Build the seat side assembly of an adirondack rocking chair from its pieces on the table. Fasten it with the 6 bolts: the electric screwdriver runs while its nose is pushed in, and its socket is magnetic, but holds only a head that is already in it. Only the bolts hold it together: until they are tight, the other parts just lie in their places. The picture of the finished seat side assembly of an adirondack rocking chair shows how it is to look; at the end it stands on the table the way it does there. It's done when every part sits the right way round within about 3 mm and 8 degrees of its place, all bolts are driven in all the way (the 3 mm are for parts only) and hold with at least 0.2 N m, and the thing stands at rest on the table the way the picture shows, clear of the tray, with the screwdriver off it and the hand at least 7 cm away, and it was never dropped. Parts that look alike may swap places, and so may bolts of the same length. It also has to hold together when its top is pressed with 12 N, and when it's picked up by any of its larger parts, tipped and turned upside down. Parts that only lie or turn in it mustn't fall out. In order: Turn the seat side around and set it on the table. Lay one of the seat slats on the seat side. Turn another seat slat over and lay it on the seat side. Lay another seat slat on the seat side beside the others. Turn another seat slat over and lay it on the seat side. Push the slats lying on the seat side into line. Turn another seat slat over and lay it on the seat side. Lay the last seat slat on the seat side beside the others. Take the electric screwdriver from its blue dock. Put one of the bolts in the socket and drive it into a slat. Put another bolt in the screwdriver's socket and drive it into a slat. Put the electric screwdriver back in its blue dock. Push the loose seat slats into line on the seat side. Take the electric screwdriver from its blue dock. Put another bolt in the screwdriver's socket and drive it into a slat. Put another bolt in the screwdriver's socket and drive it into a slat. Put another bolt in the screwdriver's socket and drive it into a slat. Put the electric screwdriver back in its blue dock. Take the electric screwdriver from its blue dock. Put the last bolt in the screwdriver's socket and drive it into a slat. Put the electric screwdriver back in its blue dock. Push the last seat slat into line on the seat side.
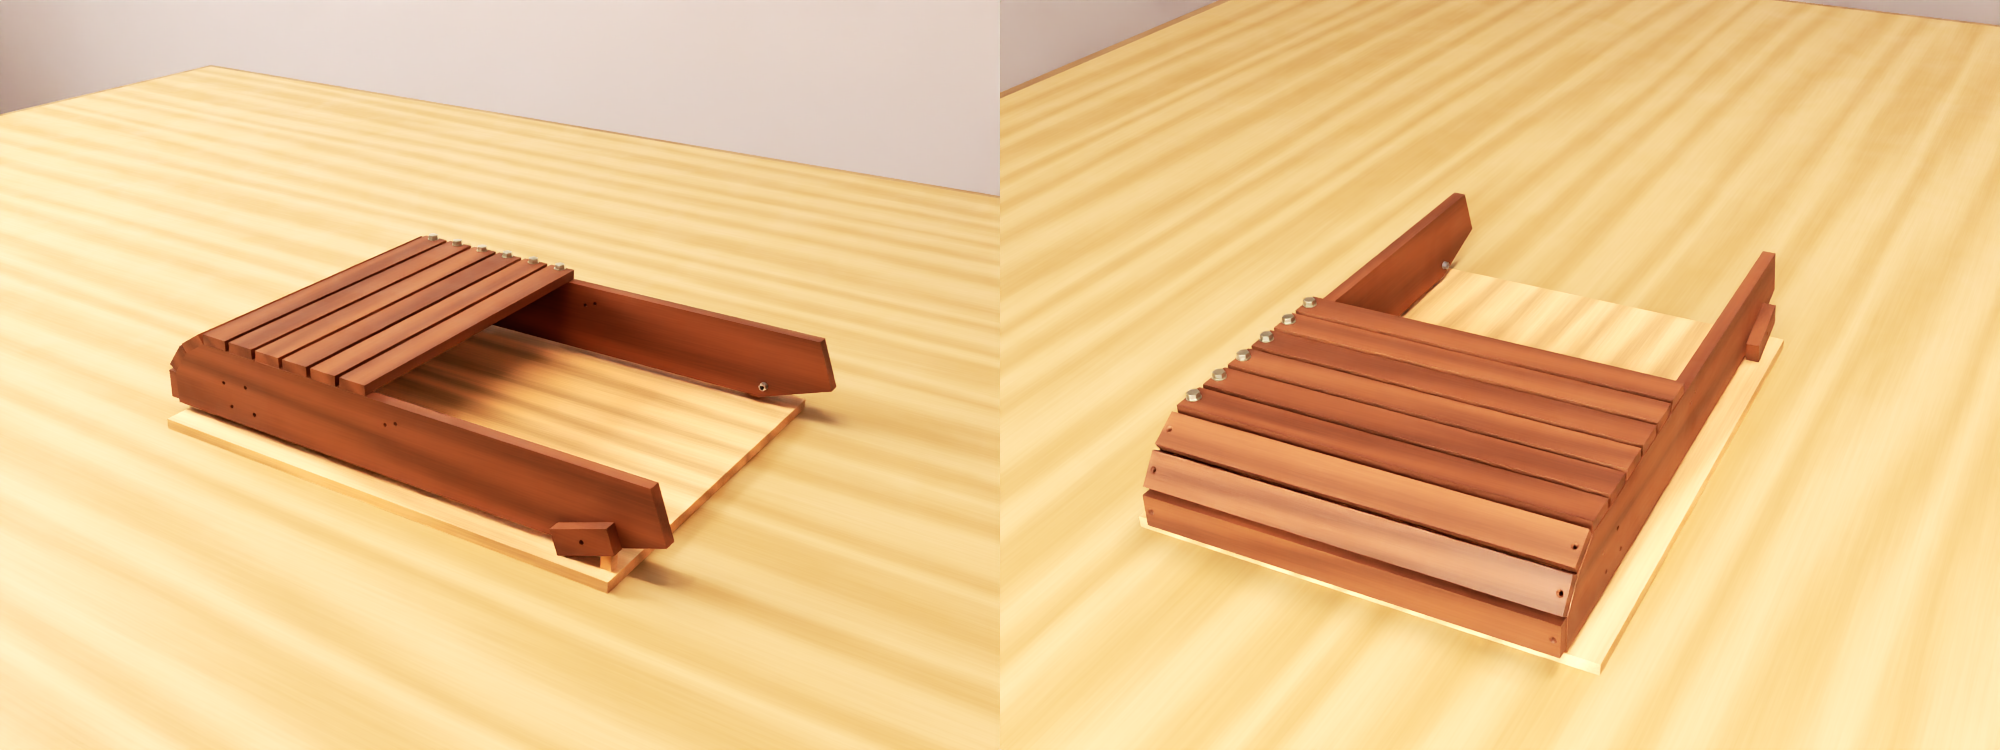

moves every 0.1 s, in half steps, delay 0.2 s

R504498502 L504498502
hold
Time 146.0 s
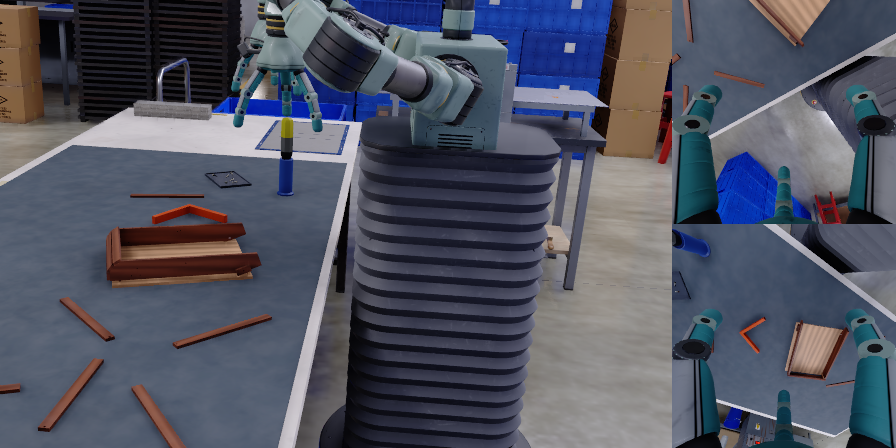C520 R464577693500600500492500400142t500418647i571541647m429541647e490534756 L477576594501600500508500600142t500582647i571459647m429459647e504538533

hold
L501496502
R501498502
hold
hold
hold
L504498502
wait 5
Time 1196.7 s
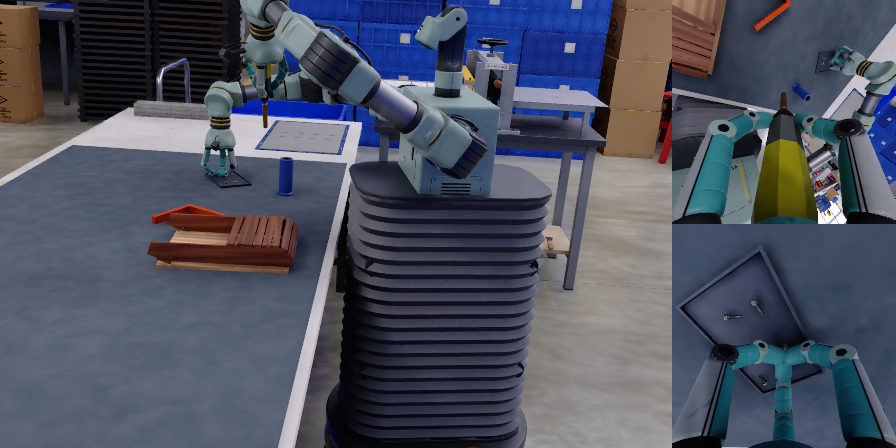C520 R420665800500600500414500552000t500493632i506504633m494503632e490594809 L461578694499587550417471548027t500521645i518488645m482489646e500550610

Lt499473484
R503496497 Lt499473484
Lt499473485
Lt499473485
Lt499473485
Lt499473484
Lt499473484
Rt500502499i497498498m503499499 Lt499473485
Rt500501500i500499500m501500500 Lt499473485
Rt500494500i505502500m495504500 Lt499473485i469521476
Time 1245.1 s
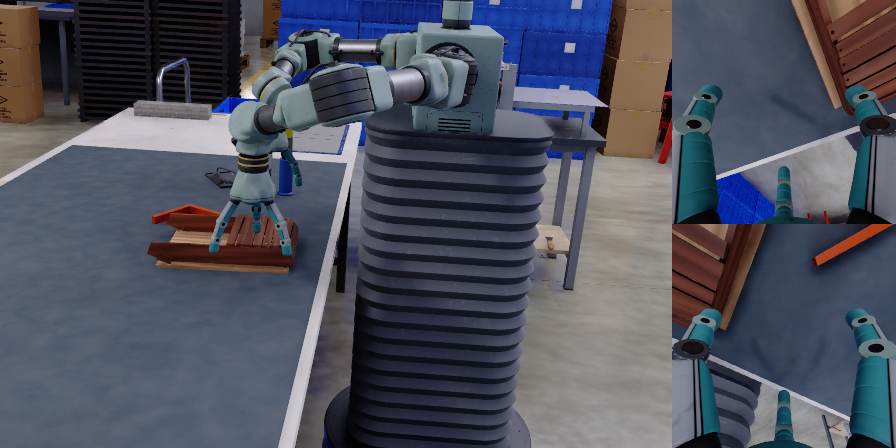C520 R464640704500600500501500600142t500418647i571541646m429541647e483564770 L464641605501600500501500600142t500581646i571459647m429459646e505557555

R502508493 L499504493
R502508493 L501506492
R502508493 L502504493
R501506494 L502504496
hold
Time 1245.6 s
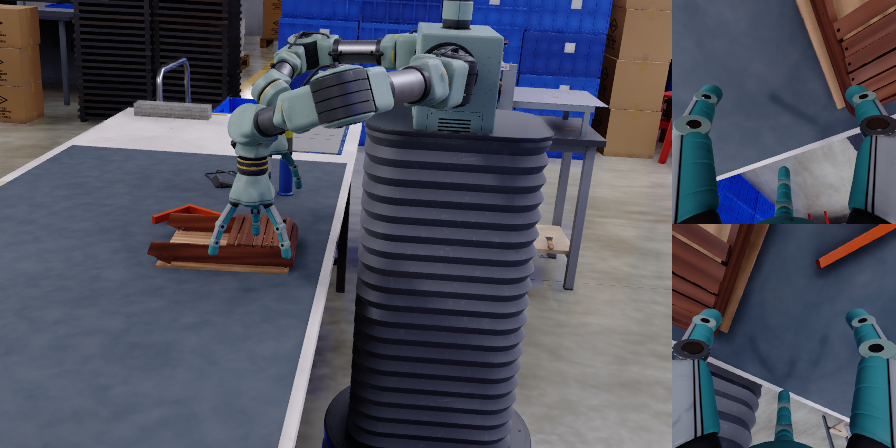C520 R464642703500600500501500600142t500418647i571541646m429541647e483565769 L464643604501600500501500600142t500581646i571459647m429459646e506557554

hold
hold
L504496502
hold
hold
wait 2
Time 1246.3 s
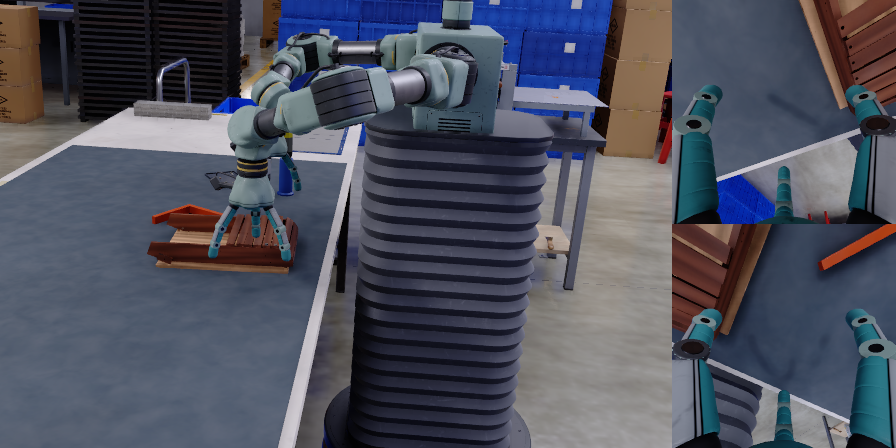C520 R464643702500600500501500600142t500418647i571541646m429541647e483566768 L464643604501600500501500600142t500581646i571459647m429459646e506558554

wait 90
R503500503 L501500502
R503504503 L501504502
R505512503 L503512503
R505520503 L504520505
R505526503 L504526505
R504528502 L502528506
R504528499 L502524506
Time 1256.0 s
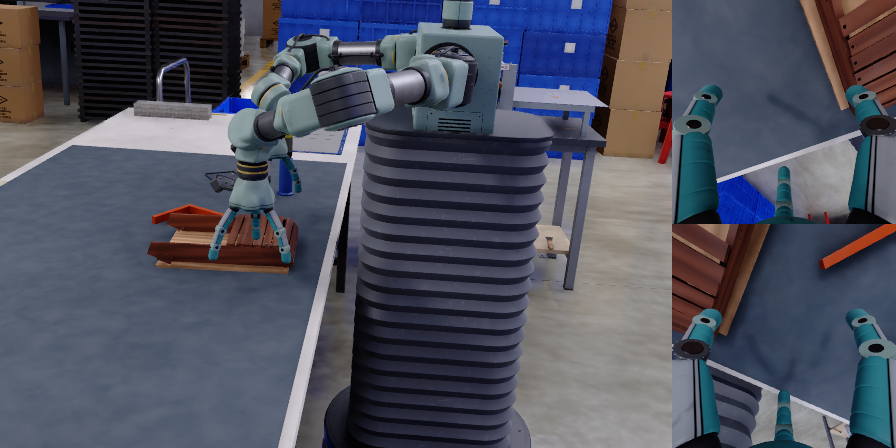C520 R464645703500600500501500600142t500418647i571541646m429541647e483568768 L464646604501600500501500600142t500581646i571459647m429459646e506559555

R504524499 L502520506
R503518497 L504514505
R503510497 L504508505
R502504496 L504504505
R502500496
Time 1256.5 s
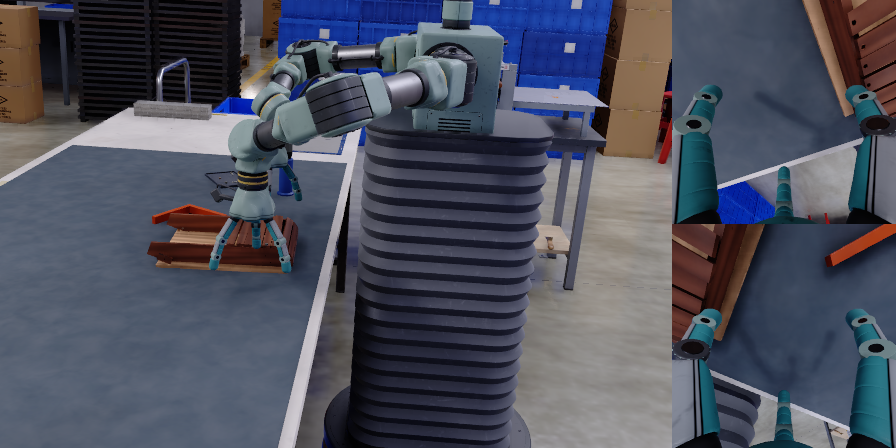C520 R465650702500600500501500600142t500418647i571541646m429541647e483571767 L464651605501600500501500600142t500581646i571459647m429459646e504561555

R502500496 L504500505
L502498506
R503498497 L502496506
L502496506
R502496499 L502494506
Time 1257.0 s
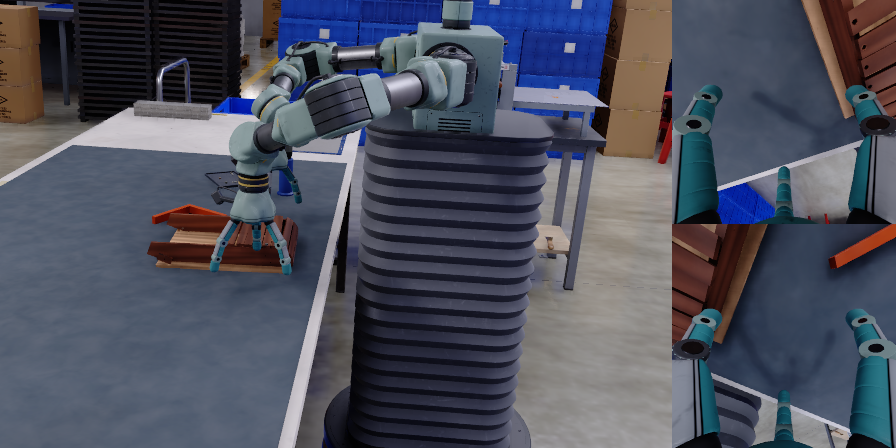C520 R465651701500600500501500600142t500418647i571541646m429541647e483571766 L464651605501600500501500600142t500581646i571459647m429459646e504562556

R502496499 L502494506
R502498499
hold
hold
hold
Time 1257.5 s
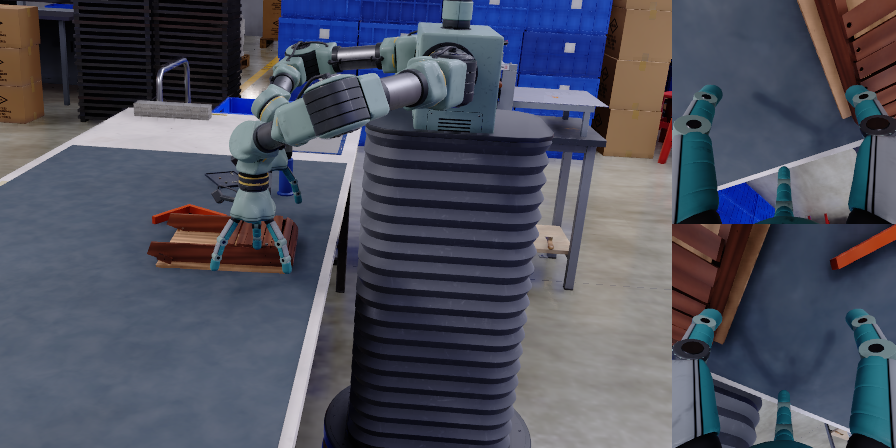C520 R464651701500600500501500600142t500418647i571541646m429541647e482571766 L464651606501600500501500600142t500581646i571459647m429459646e504561556

hold
hold
hold
hold
hold
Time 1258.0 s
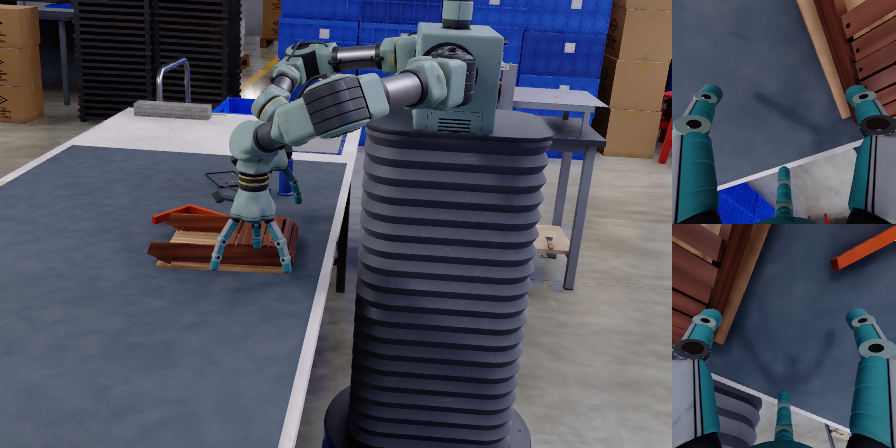C520 R464651701500600500501500600142t500418647i571541646m429541647e483572766 L464651606501600500501500600142t500581646i571459647m429459646e504561556

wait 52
R501496502
R500496500 L504498502
L503498503
hold
R502498499 L501498504
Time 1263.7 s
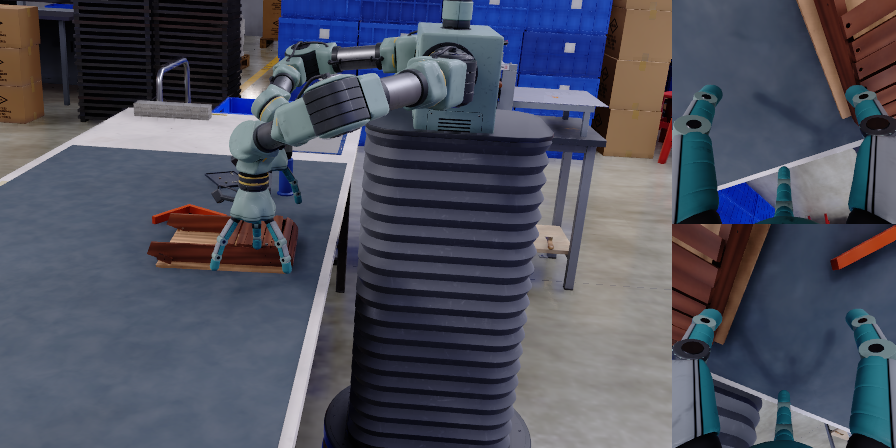C520 R464651701500600500501500600142t500418647i571541646m429541647e482571766 L464651606501600500501500600142t500581646i571459647m429459646e504562556

hold
hold
R503498500 Lt500501500
Lt500502500
hold
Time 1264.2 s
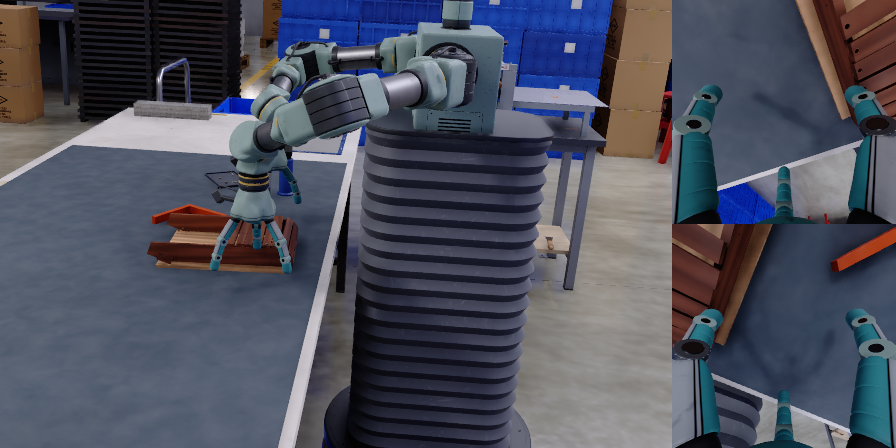C520 R464651700500600500501500600142t500419647i571541646m429541647e482571765 L464651606501600500501500600142t500581646i571459647m429459646e503562556

hold
hold
Lt500503499
hold
hold
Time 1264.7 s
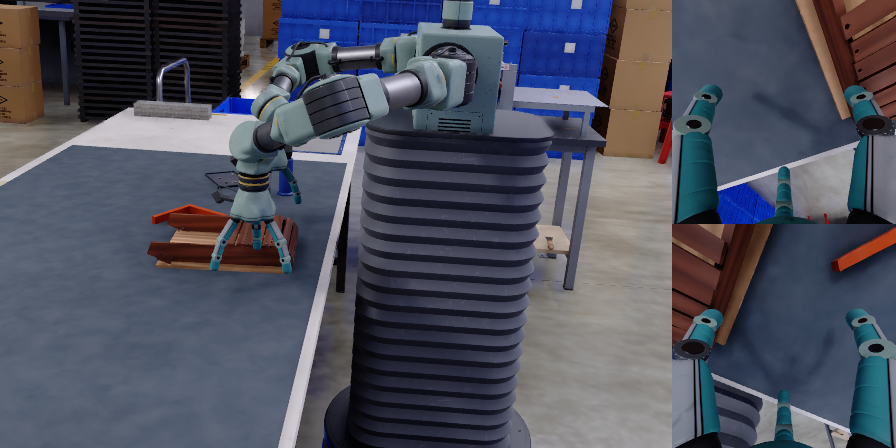C520 R464651700500600500501500600142t500419647i571541646m429541647e482571765 L464651606501600500501500600142t500581647i571459647m429459646e503562556

Rt500498499
Lt500504499
hold
Lt500504498
hold
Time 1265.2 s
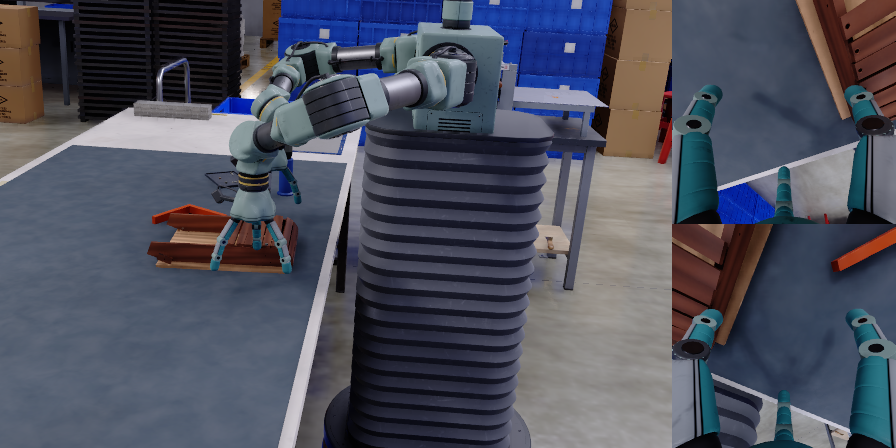C520 R464651700500600500501500600142t500419647i571541646m429541647e482571765 L464651606501600500501500600142t500581648i571459647m429459646e503562556

R501496502
R498496501 Lt500505498
R496496501
R494496502t500498500
R494496502
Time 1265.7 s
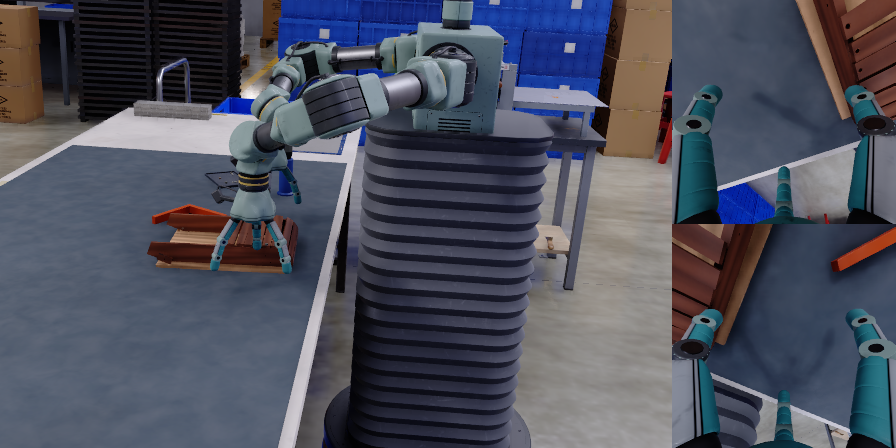C520 R464651700500600500501500600142t500418646i571541646m429541647e482571765 L464651606501600500501500600142t500581647i571459647m429459646e503562556

R494496502 Lt500505498
R493498501
R493498501t500498499 L503498503
R493500501t500499499 Lt500504498
R493500501
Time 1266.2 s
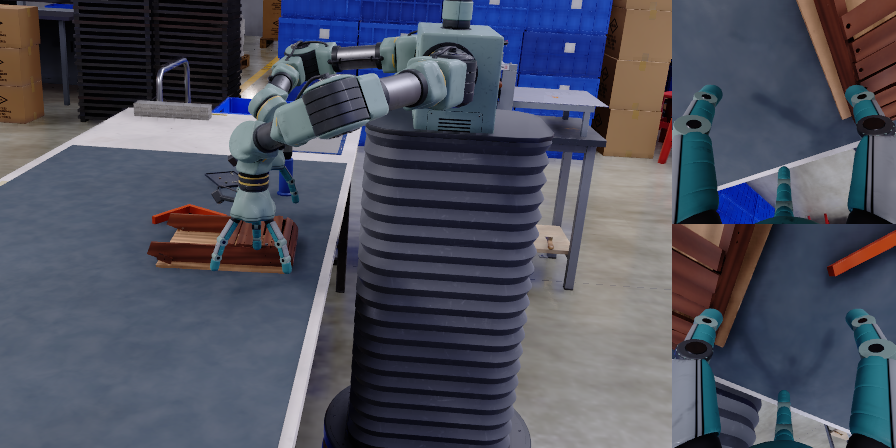C520 R462651700500600500501500600142t500418647i571541646m429541647e482571765 L464651606501600500501500600142t500581647i571459647m429459646e503562556

R493500501
R493498501 Lt500502499
R494496499 L501498502
R494496499 L502498499t500502500
R494496499 Lt500502500
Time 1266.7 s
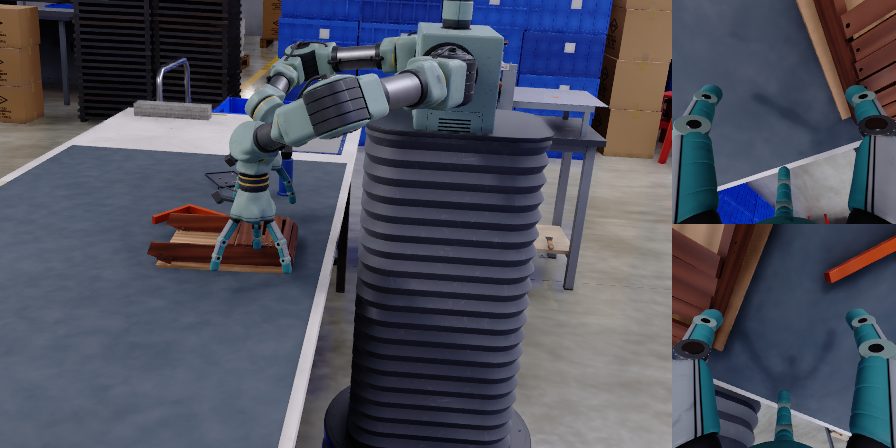C520 R461651700500600500501500600142t500419647i571541646m429541647e482571764 L464651606501600500501500600142t500581646i571459647m429459646e503562556

R494498499 L503498497
R496498501 L503498497
L503496497
R500498503 L502496496t500500499
L502492496t500499500
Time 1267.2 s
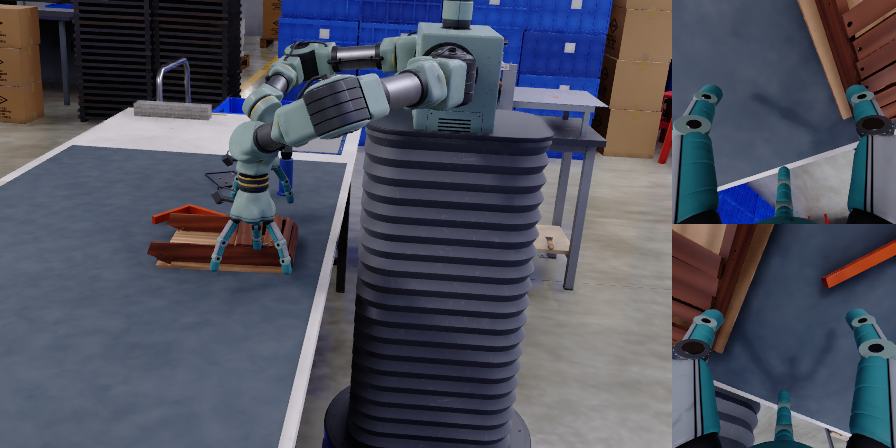C520 R459651700500600500501500600142t500419647i571541646m429541647e482571764 L464651606501600500501500600142t500583647i571459647m429459646e504562556

L502492496
R501498504 L503486497
R502496506t500498499 L504480499
R502496509 L502476499
R503496510t500499500 L502472499
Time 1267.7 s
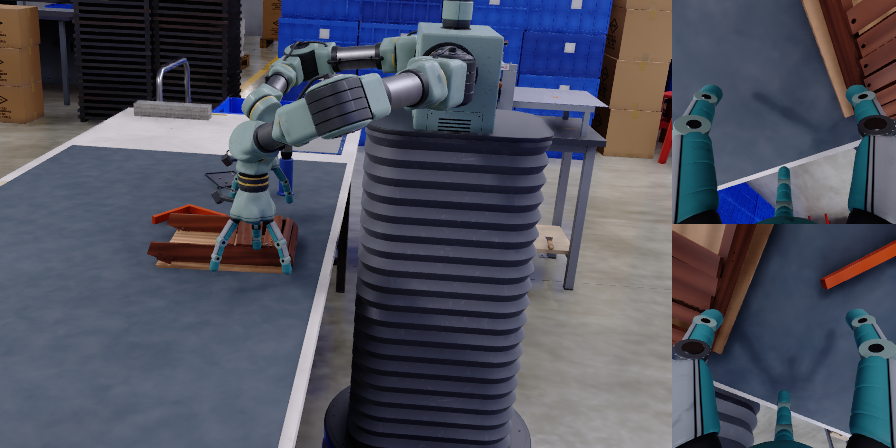C520 R459651700500600500501500600142t500418647i571541646m429541647e482571764 L464650605501600500501500600142t500582647i571459647m429459646e505561555

R502490512 L502472499
R502482512t500501501 L503472500
R500470510 L503476500
R502460509t500501500 L501478502
R501458507 L501482502
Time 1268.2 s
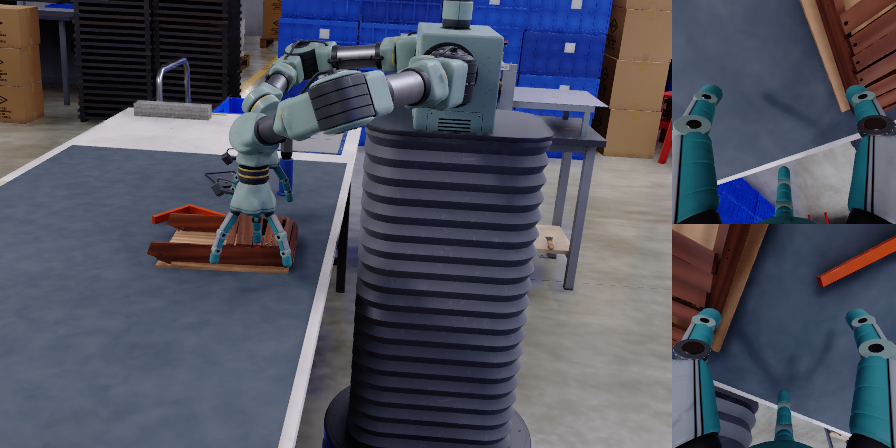C520 R459649702500600500501500600142t500417647i571541646m429541647e482569766 L464646604501600500501500600142t500582647i571459647m429459646e506559554

R502464506 L501486502
R502476506
hold
R503494503
hold
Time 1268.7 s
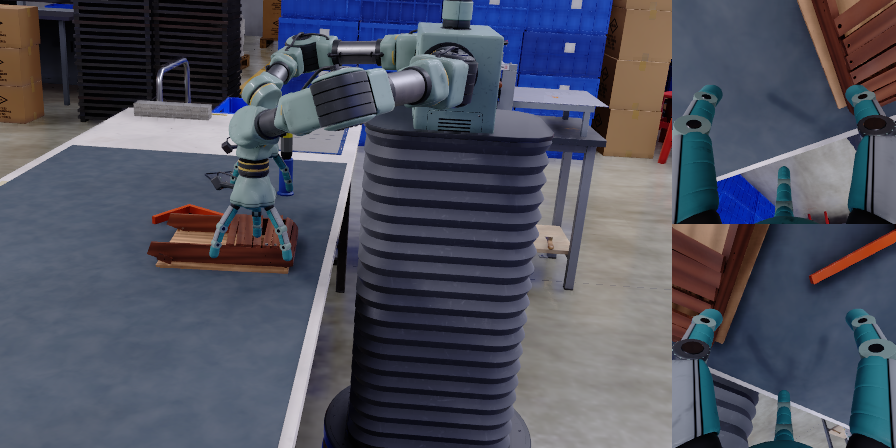C520 R459643703500600500501500600142t500418647i571541646m429541647e482565767 L464643604501600500501500600142t500582647i571459647m429459646e506558554

hold
hold
L503496500
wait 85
R506498498
R509498492
R517502483
R524504475
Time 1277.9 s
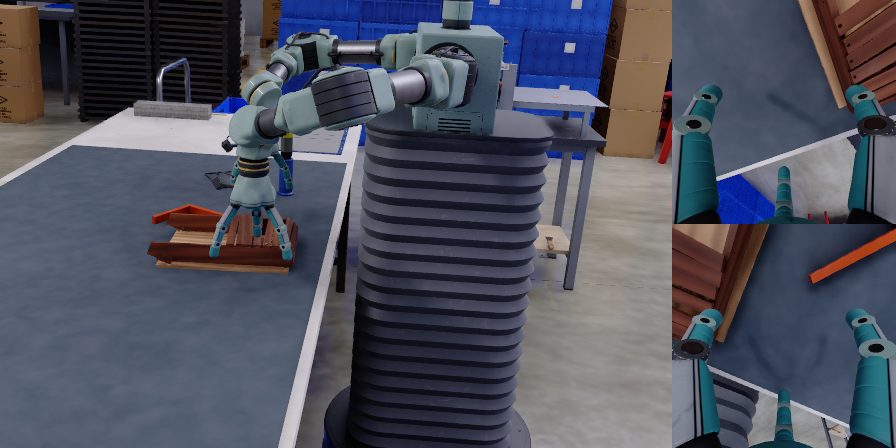C520 R459643703500600500501500600142t500418647i571541646m429541647e482565767 L464643604501600500501500600142t500582647i571459647m429459646e506558554

R529506469
R530506468
R527508470
R522512477
R514514486
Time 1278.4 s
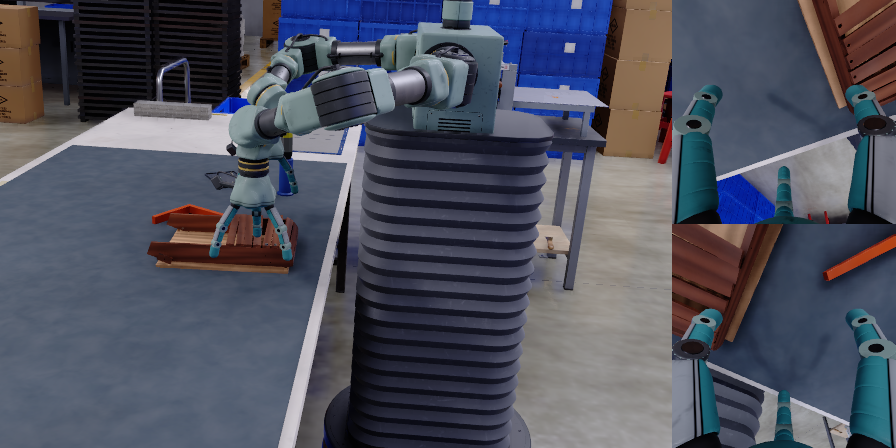C520 R463644698500600500501500600142t500418647i571541646m429541647e481567763 L464643604501600500501500600142t500582647i571459647m429459646e506558554

R508514494
R503514497
R503514500
R501512502
R501508502
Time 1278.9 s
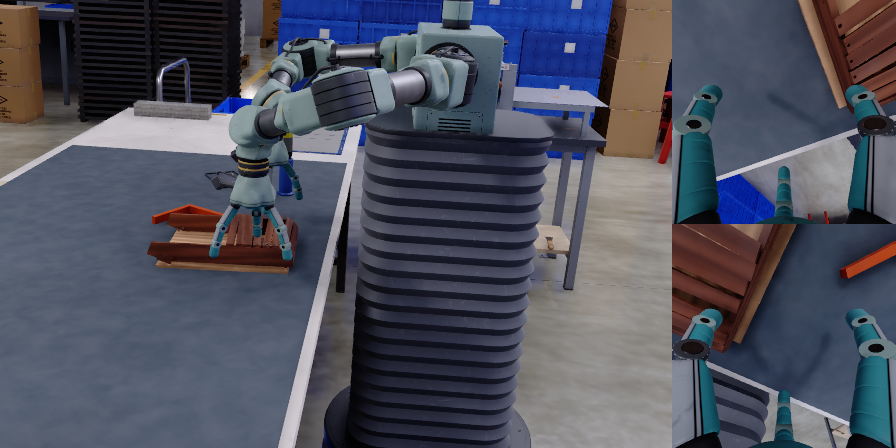C520 R465647695500600500501500600142t500418647i571541646m429541647e481569761 L464643604501600500501500600142t500582647i571459647m429459646e506558554

R500504503
R498502501
R497500503
R497500503
R497502503
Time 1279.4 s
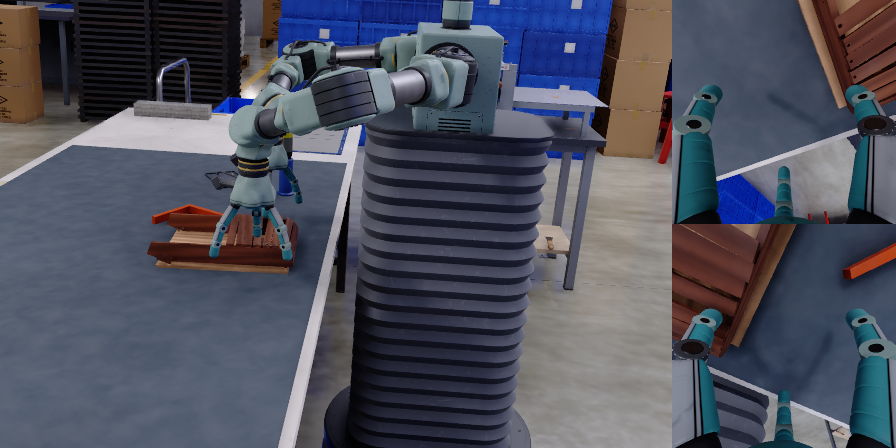C520 R465649695500600500501500600142t500418647i571541646m429541647e481570761 L464643604501600500501500600142t500582647i571459647m429459646e506558554

R498504501
R498504501
R497506503
R497506503500500500500
R497508503t500501501
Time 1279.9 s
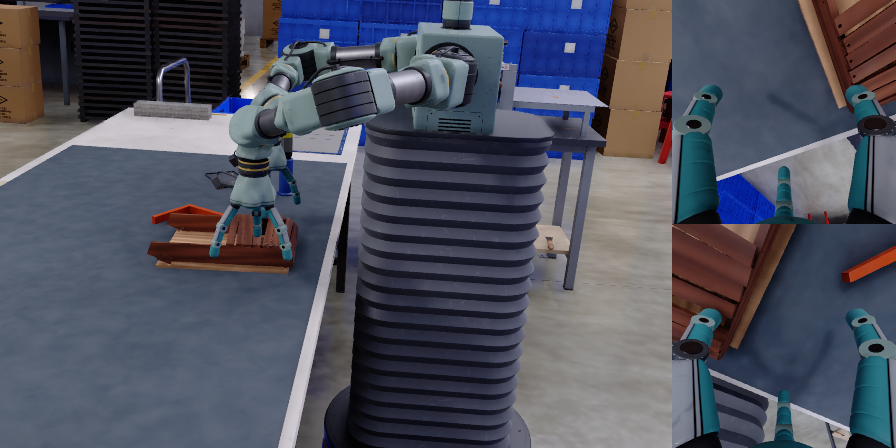C520 R464649695500600499500501600142t500417646i571541646m429541647e481571761 L464643604501600500501500600142t500582647i571459647m429459646e506558554

hold
hold
R503502503t500503501
R504498502t500504502
R506490501t500505502
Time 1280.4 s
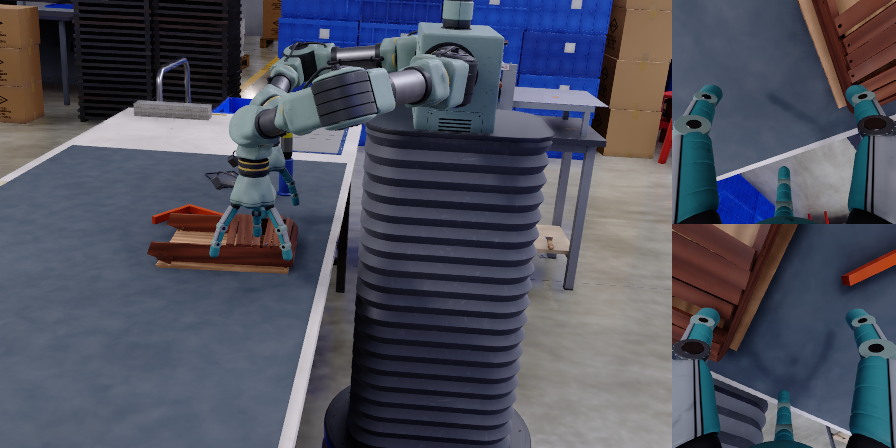C520 R463650695500600498500502600142t500415646i571541646m429541647e481572761 L464643604501600500501500600142t500582647i571459647m429459646e506558554

R506478501
R507464502t500505501
R507452499501496502500t500501500
R512454493501484504500t500503499i495497500m504498500
R520468484501464507500t500503499
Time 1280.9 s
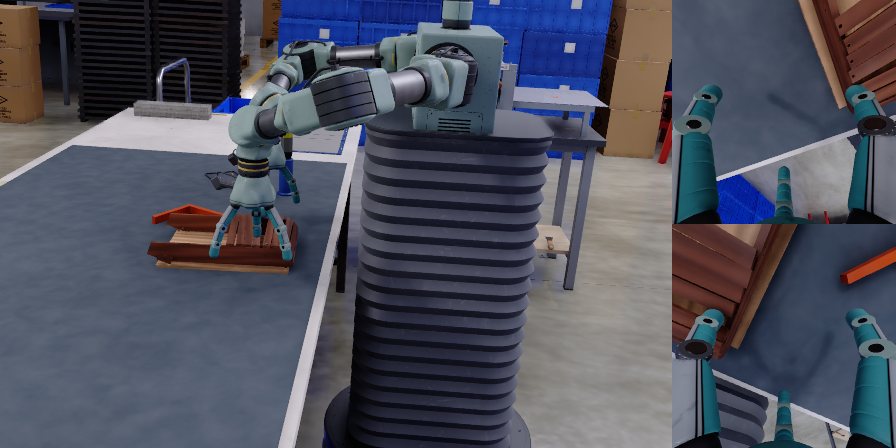C520 R464647695500600499500501600142t500421648i571541646m429541647e481568761 L464643604501600500501500600142t500582647i571459647m429459646e506558554

R528484475503444510500t500510499i490494500m510494500
R532498466504428515500t500504501i496498501m504498501
R535504461505418516500t500511503i485491504m515491504
R536506458507414518500t500523502i469482502m530483502
R537508457509414518500t500524501i468482500m531482500
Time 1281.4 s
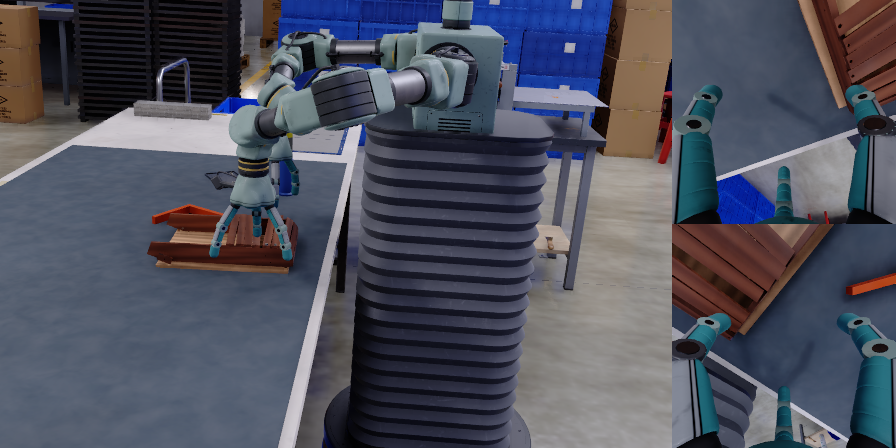C520 R467643691494600500471498596128t500428647i562536647m437536648e479563757 L464643604501600500501500600142t500582647i571459647m429459646e506558554

R537508457512414518500t500528497i464479493m536479493
R535508461513420516500t500522495i474485489m526485489
R529506469513434513500t500519494i484491491m517490491
R521504478509454508500t500485500i526515502m475514502
R514502489505474506500
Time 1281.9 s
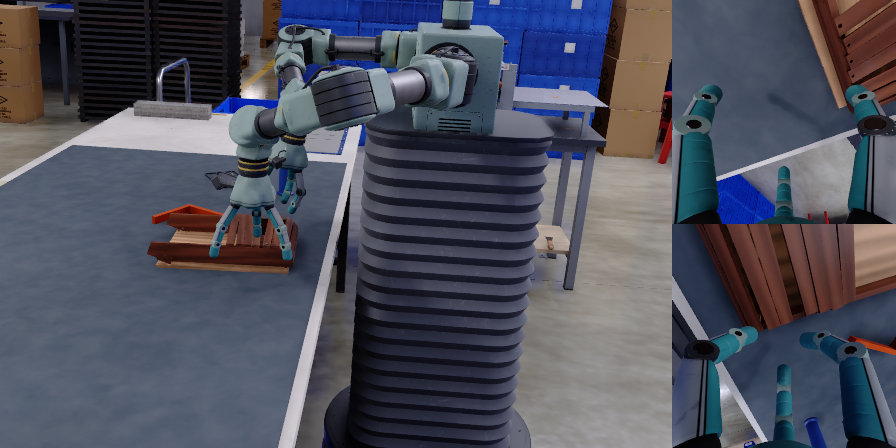C520 R474645682482598500424486564035t500465646i517510642m482511643e477558745 L464643604501600500501500600142t500582647i571459647m429459646e506558554

Rt500480502
Rm488507500
hold
hold
hold
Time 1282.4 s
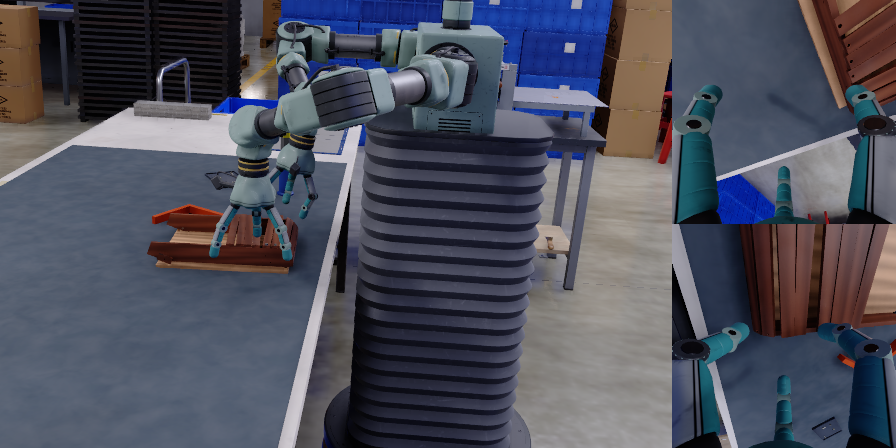C520 R476645680478598500416482550090t500447647i546526647m454526647e477557742 L464643604501600500501500600142t500582647i571459647m429459646e506558554

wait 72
R503502503
R504508502
R504514502
R504514502
R503514503e501522504
